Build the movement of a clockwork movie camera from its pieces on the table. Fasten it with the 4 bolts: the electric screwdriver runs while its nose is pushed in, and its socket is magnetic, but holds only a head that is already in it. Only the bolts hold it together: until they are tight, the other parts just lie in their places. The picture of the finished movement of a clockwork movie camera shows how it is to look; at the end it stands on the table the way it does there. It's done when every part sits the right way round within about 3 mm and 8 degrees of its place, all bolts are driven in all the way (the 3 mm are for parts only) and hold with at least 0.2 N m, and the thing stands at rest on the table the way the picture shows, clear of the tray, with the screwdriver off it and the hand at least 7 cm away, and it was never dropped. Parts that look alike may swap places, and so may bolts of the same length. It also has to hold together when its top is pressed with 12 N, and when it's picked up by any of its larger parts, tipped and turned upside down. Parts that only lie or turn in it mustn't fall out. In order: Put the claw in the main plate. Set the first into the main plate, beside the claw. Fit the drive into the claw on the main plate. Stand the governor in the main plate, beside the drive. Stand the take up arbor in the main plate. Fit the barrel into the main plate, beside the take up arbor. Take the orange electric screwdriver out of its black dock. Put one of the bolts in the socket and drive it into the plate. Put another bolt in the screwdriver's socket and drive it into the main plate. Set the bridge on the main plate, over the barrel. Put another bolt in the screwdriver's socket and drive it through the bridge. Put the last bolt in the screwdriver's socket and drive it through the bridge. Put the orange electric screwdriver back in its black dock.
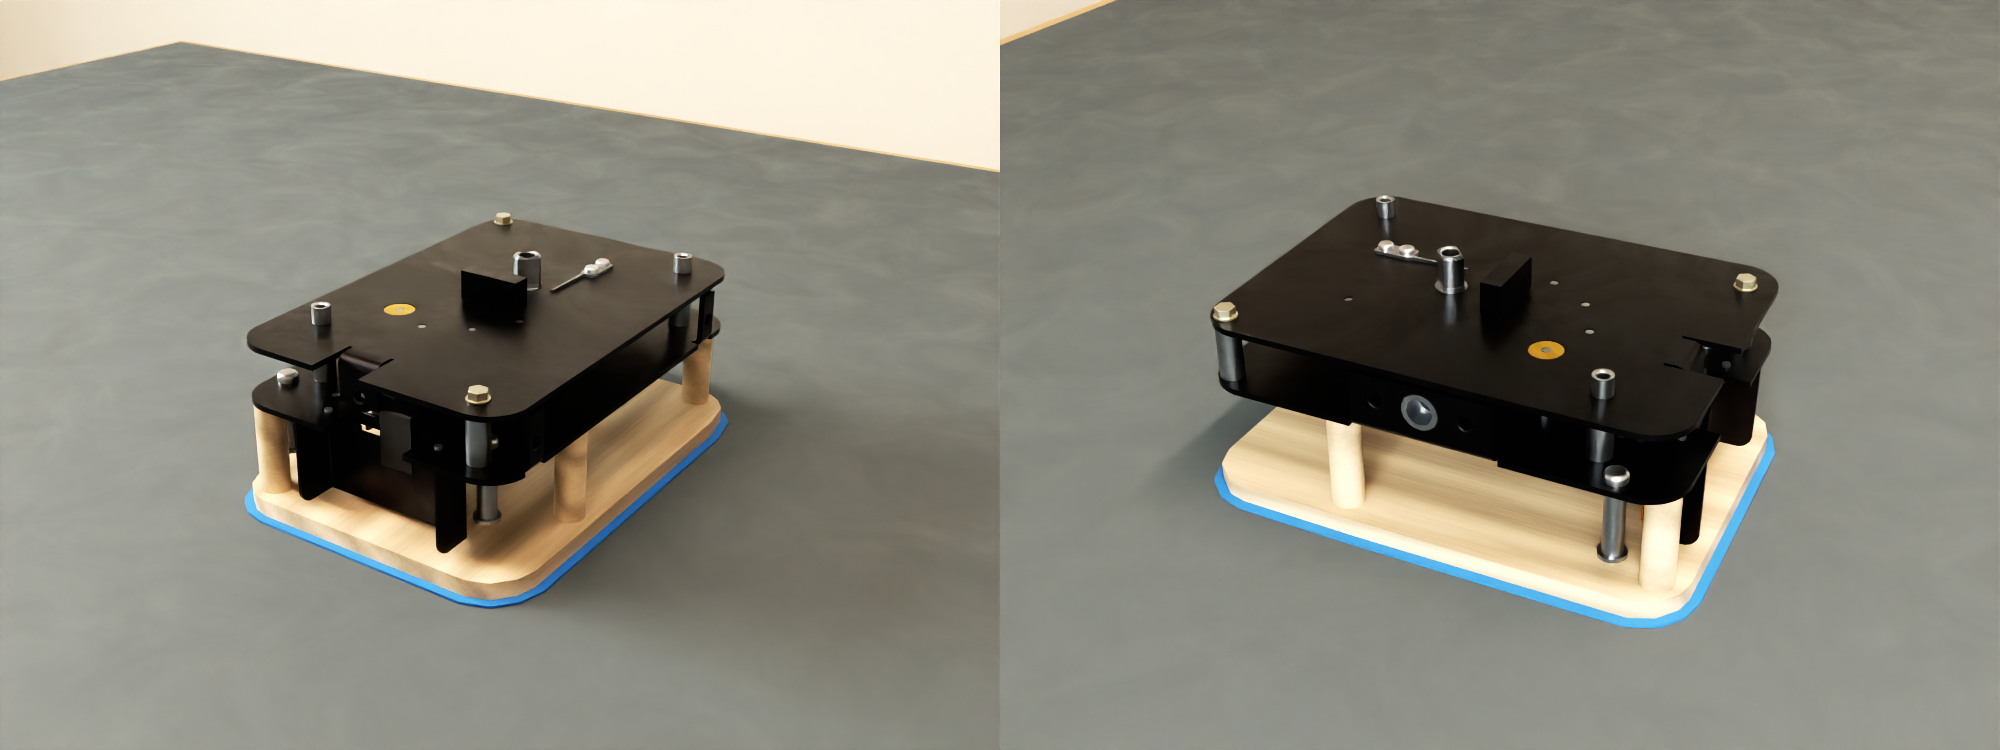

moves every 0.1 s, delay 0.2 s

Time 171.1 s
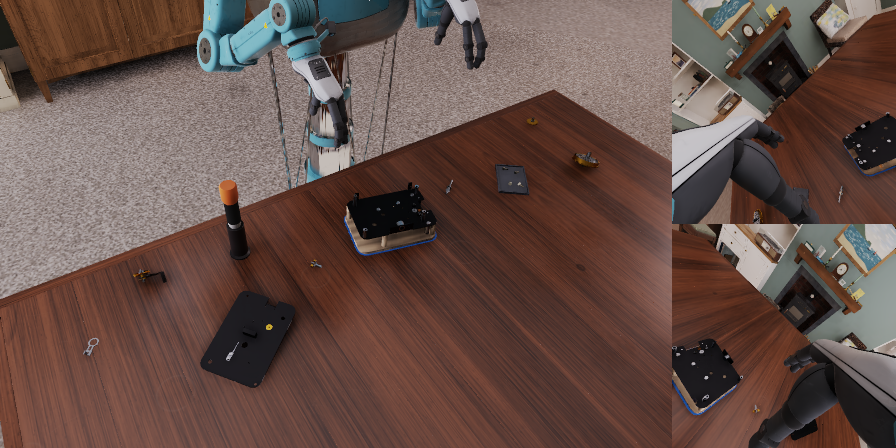C546 R497658475500600500551500414096t515488623i521606624m504606625e436648532 L566640516500600500449500586096t515512623i521394624m504394625e563645584

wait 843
Le493502498
Le488503497
hold
hold
Le496501499
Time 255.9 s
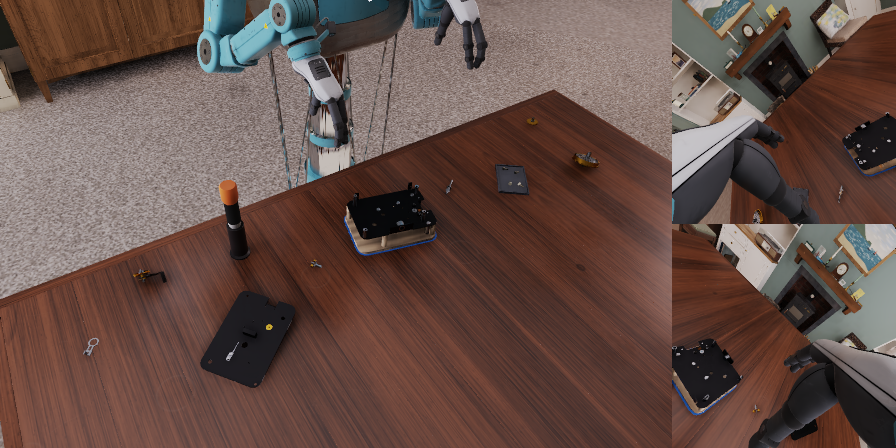C546 R497658475500600500551500414096t515488623i521606624m504606625e437649532 L566640516500600500449500586096t515512623i521394624m504394625e560646584

hold
hold
hold
hold
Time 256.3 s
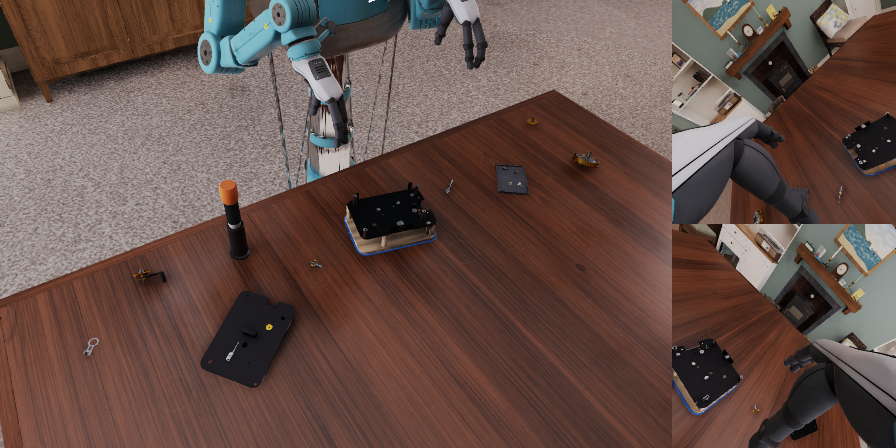C546 R497658475500600500551500414096t515488623i521606624m504606625e437649532 L566640516500600500449500586096t515512623i521394624m504394625e559646583

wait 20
Ri499500500m500496500
Ri497500500m500476497
Ri496500500m501449480
Ri495500500m502444456
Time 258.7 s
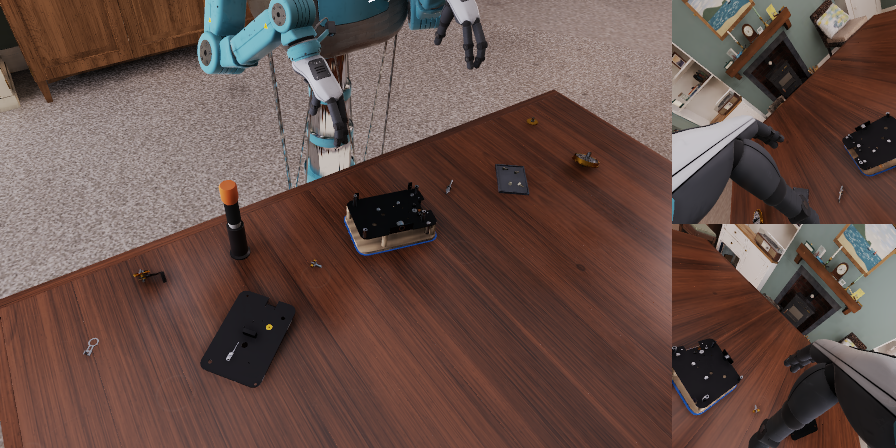C546 R497658475500600500551500414096t515488623i520606624m504600625e437649532 L566639516500600500449500586096t515512623i521394624m504394625e559646583

Rm502464456
Rm501486471
hold
Rm500498494
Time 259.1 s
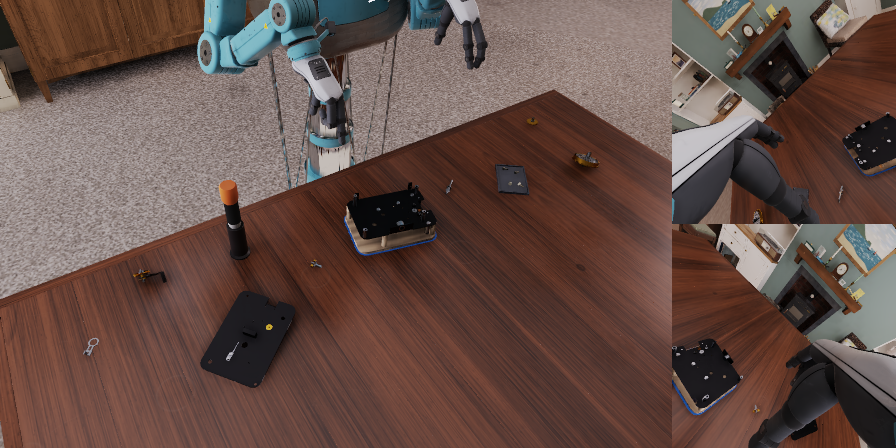C546 R497658475500600500551500414072t515488623i515605624m506545580e437649532 L566639516500600500449500586096t515512623i521394624m504394625e559646583

hold
hold
Rm500500499
hold
